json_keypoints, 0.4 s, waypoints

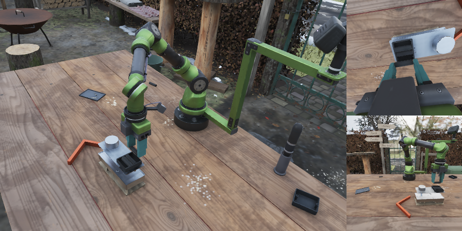R 411 178 156, -1 1 -100, 6 -100 -1, 49. Camera 760 763 756, -53 -63 -56, -79 60 7
{"arm": {"points": [413.1, 177.5, 275.5, 409.3, 212.8, 155.8, 413.3, 144.0, 155.2]}}

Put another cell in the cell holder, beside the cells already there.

{"arm": {"points": [415.8, 174.1, 269.3, 413.7, 203.6, 149.3, 417.1, 144.8, 149.2]}}
